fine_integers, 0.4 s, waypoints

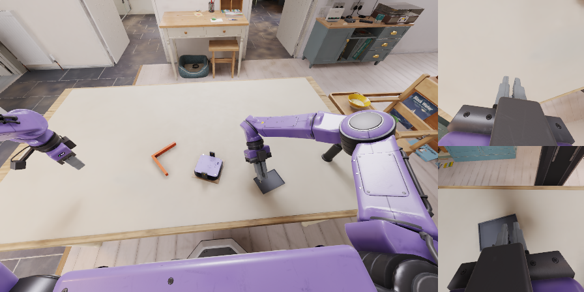R 398 -207 53, -69 -19 -69, -27 96 0, 12. L 468 509 126, -1 0 -100, -63 -78 1, 12. Base. Camera 124 -6 655, 59 -5 -80, -8 -100 0
39838,-20721,5293,3158,-23206,1345,1202,46820,50917,12644,29592,-10438,-110,1192,0,0,0

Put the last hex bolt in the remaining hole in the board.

39711,-20828,1847,2877,-23272,1240,1202,46819,50920,12639,29590,-10438,-110,1192,-1,0,-1
